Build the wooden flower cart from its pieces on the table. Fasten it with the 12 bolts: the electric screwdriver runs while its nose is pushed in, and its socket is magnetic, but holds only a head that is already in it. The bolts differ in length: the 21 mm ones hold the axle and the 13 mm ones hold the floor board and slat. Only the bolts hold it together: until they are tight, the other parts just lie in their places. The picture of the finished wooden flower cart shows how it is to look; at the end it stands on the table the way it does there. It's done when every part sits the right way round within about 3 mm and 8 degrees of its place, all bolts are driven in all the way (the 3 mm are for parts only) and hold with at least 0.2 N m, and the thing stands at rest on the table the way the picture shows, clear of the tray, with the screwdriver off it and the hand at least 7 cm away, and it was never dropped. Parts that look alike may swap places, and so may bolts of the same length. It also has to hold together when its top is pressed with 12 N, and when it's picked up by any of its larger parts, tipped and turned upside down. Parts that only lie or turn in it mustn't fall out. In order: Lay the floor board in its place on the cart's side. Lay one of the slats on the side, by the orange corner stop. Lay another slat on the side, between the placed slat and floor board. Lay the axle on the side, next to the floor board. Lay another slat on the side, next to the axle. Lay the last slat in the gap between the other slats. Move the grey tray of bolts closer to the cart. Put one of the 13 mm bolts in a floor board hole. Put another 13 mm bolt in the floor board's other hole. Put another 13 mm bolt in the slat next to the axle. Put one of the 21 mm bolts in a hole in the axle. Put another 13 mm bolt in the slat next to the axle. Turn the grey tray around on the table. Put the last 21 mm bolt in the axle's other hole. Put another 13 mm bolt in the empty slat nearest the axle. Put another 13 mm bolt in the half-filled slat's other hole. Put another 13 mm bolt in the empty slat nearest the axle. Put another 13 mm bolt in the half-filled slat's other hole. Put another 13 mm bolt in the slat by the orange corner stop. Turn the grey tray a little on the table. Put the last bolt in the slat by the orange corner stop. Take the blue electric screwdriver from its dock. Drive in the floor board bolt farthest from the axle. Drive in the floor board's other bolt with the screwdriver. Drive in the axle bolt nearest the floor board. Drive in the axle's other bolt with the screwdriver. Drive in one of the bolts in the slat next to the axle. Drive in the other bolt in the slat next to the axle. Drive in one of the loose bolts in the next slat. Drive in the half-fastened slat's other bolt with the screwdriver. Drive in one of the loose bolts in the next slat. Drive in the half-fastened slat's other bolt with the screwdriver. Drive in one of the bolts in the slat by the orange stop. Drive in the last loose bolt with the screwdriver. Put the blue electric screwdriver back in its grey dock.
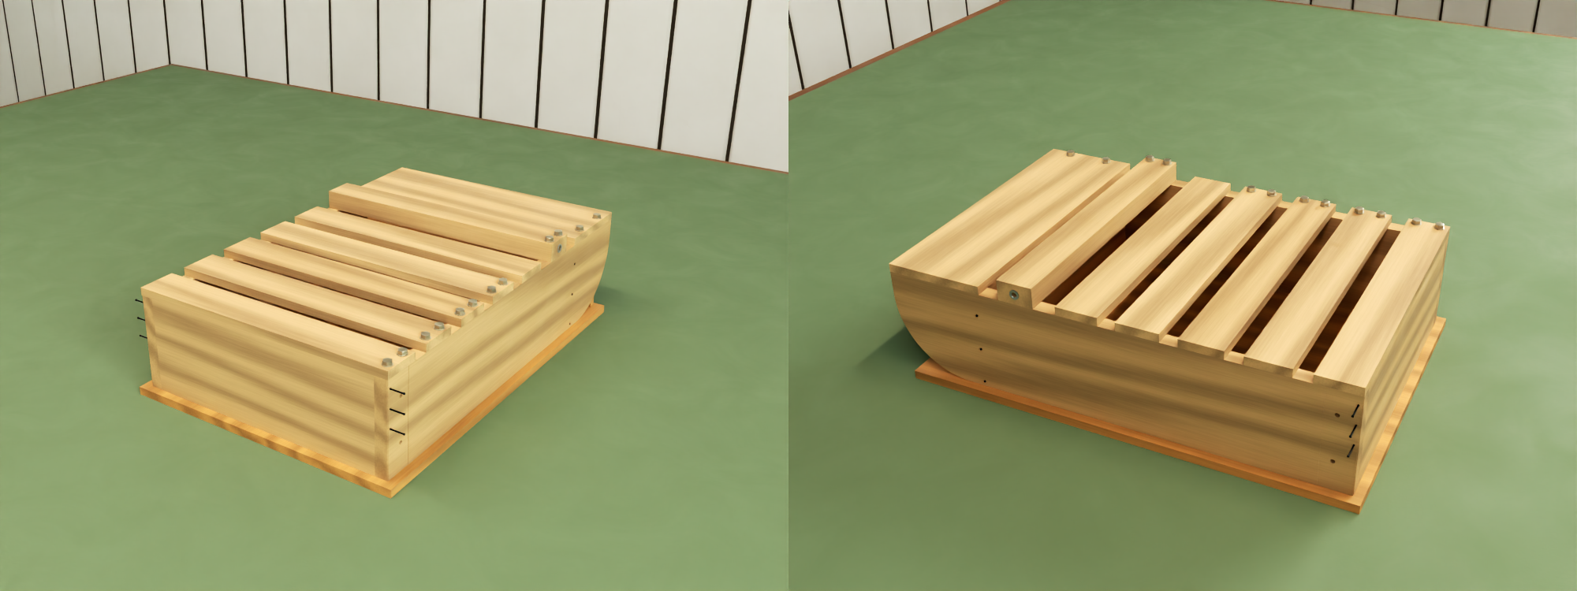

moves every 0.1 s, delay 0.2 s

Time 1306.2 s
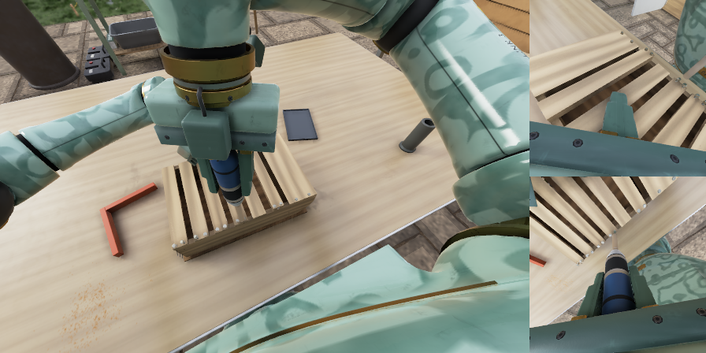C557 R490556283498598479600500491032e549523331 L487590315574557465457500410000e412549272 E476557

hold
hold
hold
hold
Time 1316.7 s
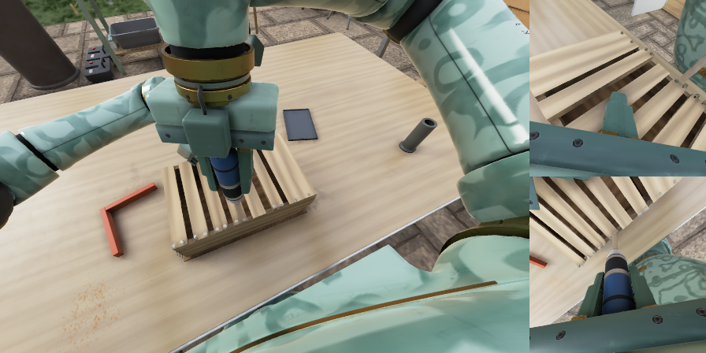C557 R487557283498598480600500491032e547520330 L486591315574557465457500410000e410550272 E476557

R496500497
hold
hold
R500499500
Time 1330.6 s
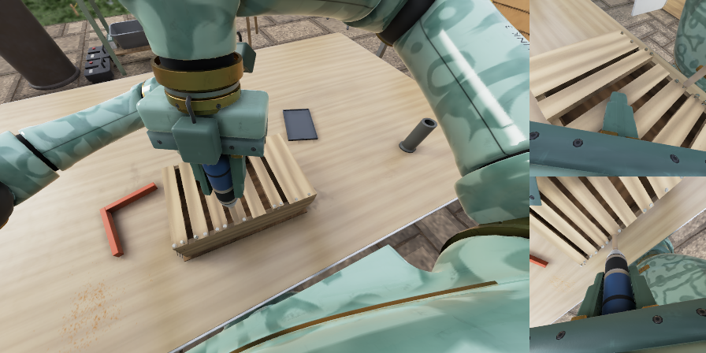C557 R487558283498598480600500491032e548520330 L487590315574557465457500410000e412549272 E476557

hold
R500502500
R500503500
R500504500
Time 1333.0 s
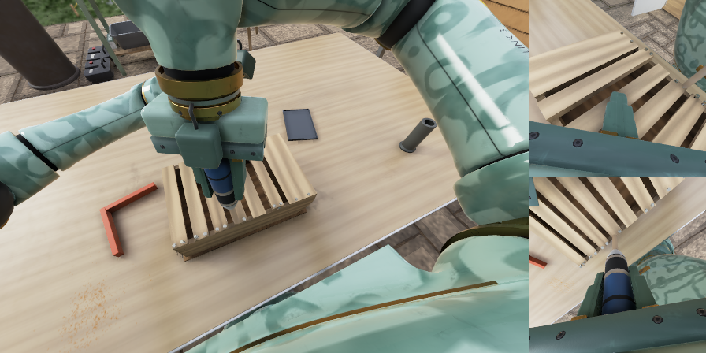C557 R487560283498598479600500491032e548521331 L487590315574557465457500410000e412549272 E476557

hold
hold
R500504501
hold
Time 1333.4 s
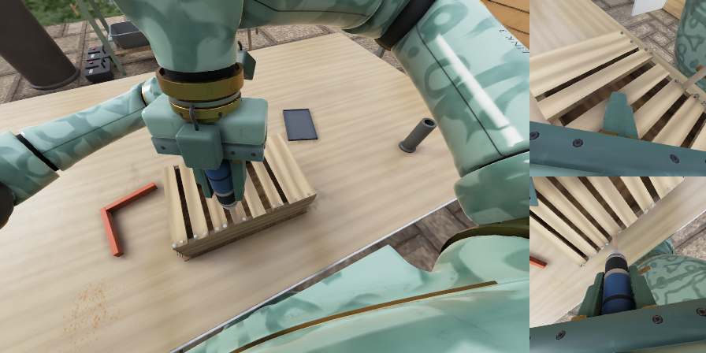C557 R487560283498598479600500491032e548521331 L487590315574557465457500410000e412549272 E476557

hold
R500504500
hold
R500504501
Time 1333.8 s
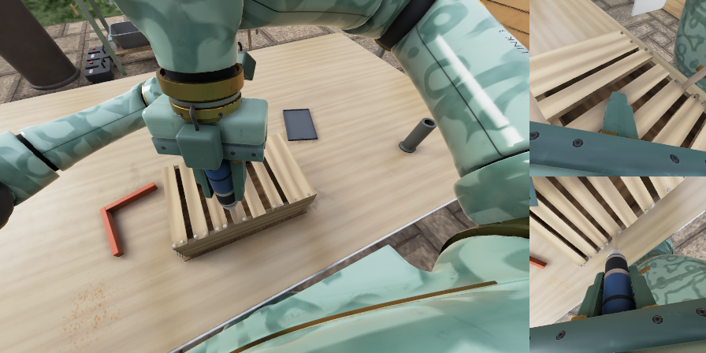C557 R487560283498598479600500491032e548521331 L487590315574557465457500410000e412549272 E476557

R500504501
hold
hold
R500504501
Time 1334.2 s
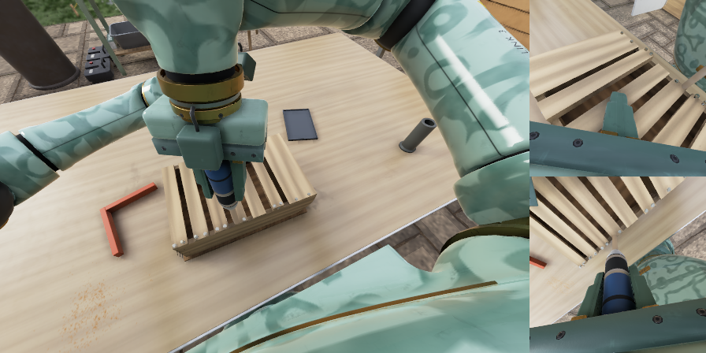C557 R487561283498598479600500491032e548522331 L487590315574557465457500410000e412549272 E476557

R500505501
hold
R500504501
hold
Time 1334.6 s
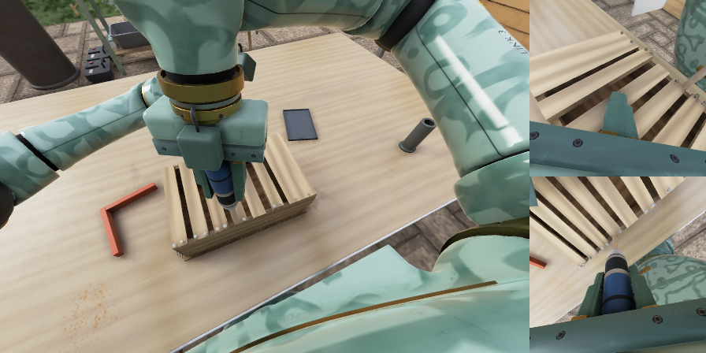C557 R487561283498598479600500491032e548522331 L487590315574557465457500410000e412549272 E476557

hold
R500504500
hold
R500504501
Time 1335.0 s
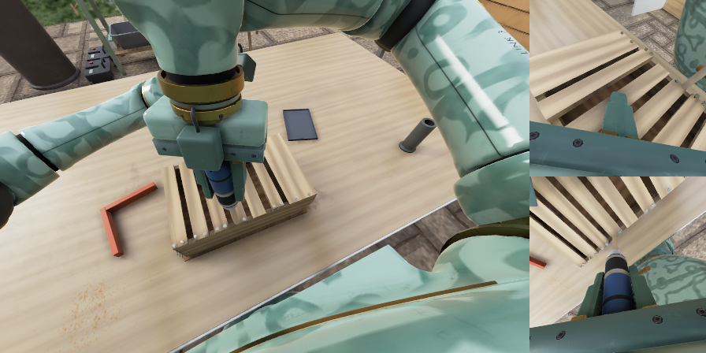C557 R487561283498598479600500491032e548522331 L487590315574557465457500410000e412549272 E476557

R500505501
hold
hold
R500504501
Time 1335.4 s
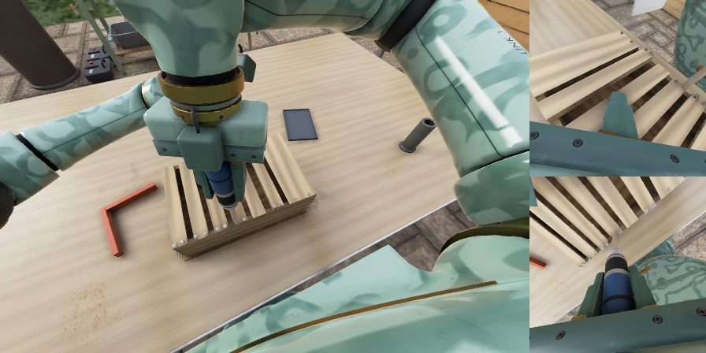C557 R487561283498598479600500491032e548522331 L487590315574557465457500410000e412549272 E476557

hold
hold
hold
Re503493499
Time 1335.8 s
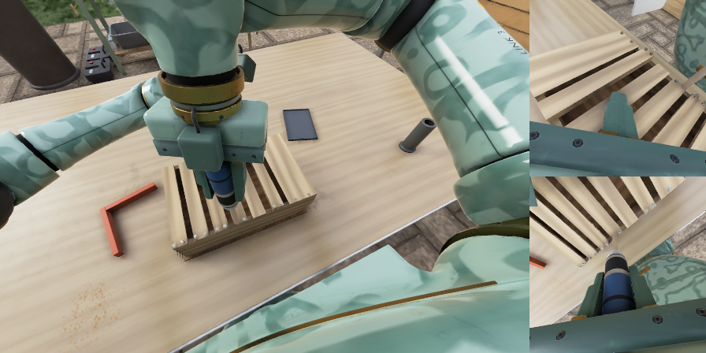C557 R487561283498598479600500491032e548522331 L487590315574557465457500410000e412549272 E476557

hold
hold
hold
hold
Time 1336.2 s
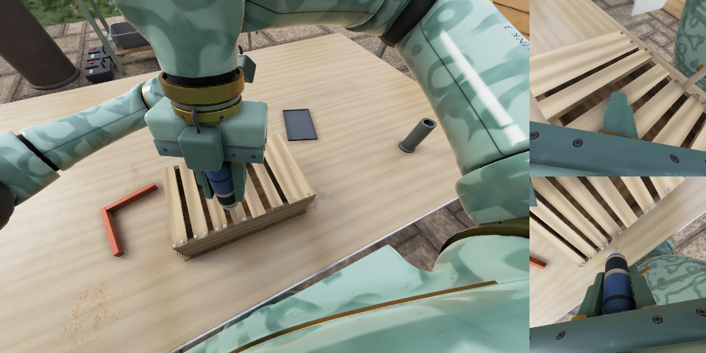C557 R487561283498598479600500491032e549520331 L487591316574557465457500410000e412549272 E476557

hold
R500503500
R500501500
R500497500
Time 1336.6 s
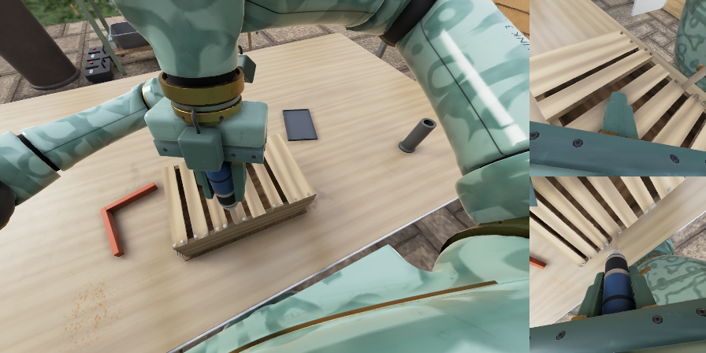C557 R487561283498598479600500491032e549520331 L487591316574557465457500410000e412549272 E476557

R500494500
R499492500
R498489499
R495490497
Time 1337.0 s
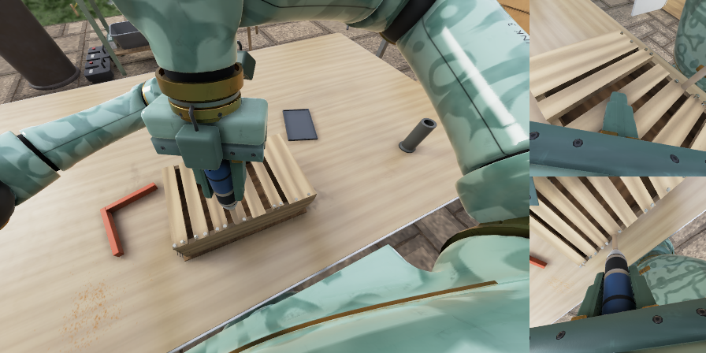C557 R487560283498598480600500491032e549518330 L487591316574557464457500410000e412549272 E476557

R492494496
R489497494
R489498494
R492499494
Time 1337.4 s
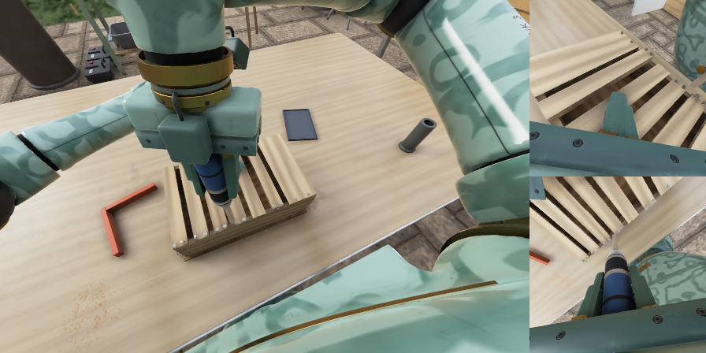C557 R484557281498598480600500491032e545516329 L487591316574557465457500410000e412549272 E476557

R495499496
hold
R499499500
hold
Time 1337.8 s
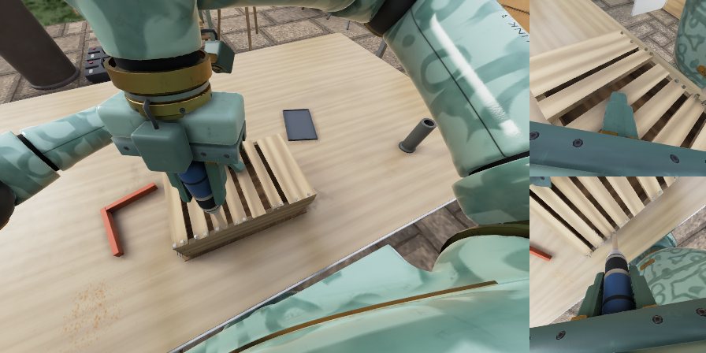C557 R481556279498598480600500491032e542516328 L487591316574557465457500410000e412549272 E476557

hold
hold
hold
hold
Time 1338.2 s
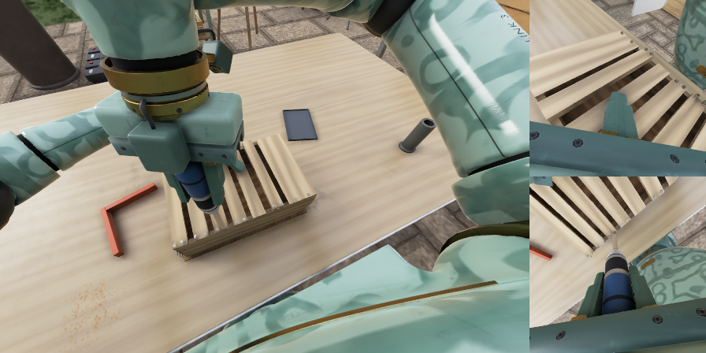C557 R481556279498598480600500491032e542516328 L487591316574557465457500410000e412549272 E476557

hold
hold
hold
hold
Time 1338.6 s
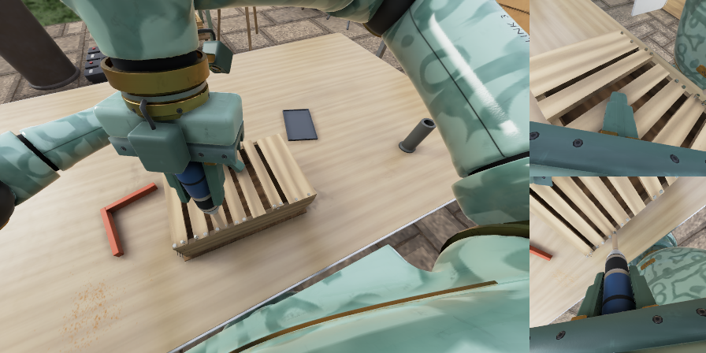C557 R481556279498598480600500491032e542516328 L487591316574557465457500410000e412549272 E476557

hold
hold
hold
hold
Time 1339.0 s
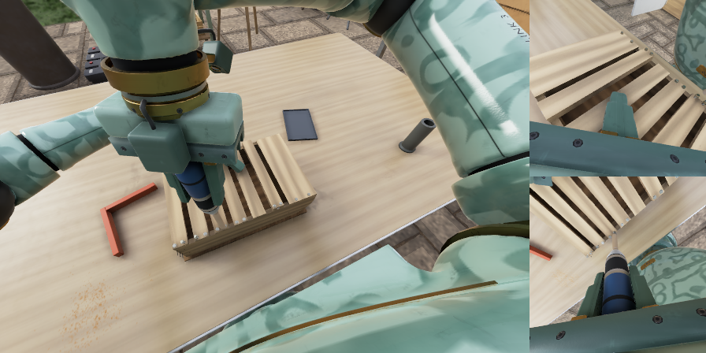C557 R481556279498598480600500491032e542516328 L487591316574557465457500410000e412549272 E476557

hold
hold
hold
hold
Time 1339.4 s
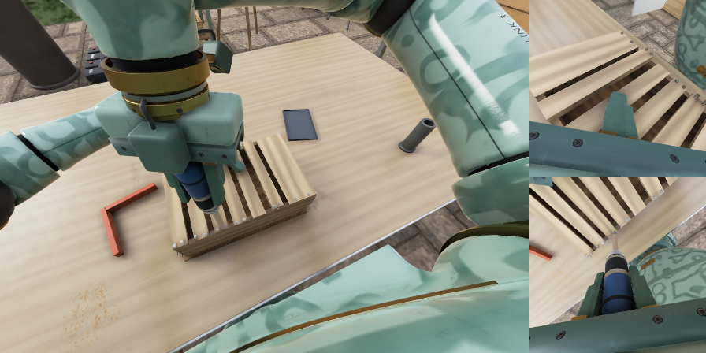C557 R481556279498598480600500491032e542516328 L487591316574557465457500410000e412549272 E476557

hold
hold
hold
hold
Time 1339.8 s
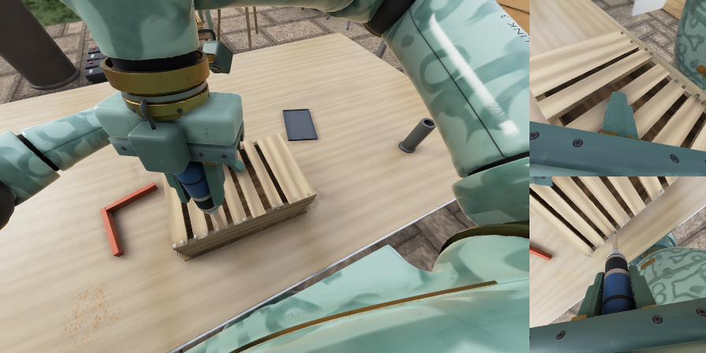C557 R481556279498598480600500491032e542516328 L487591316574557465457500410000e412549272 E476557

hold
hold
hold
hold
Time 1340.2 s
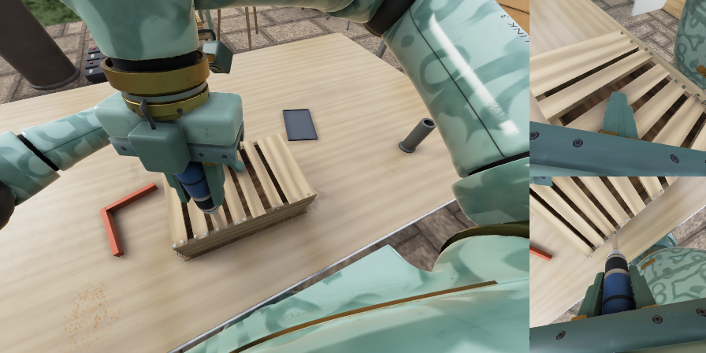C557 R481556279498598480600500491032e542516328 L487591316574557465457500410000e412549272 E476557

hold
hold
hold
hold
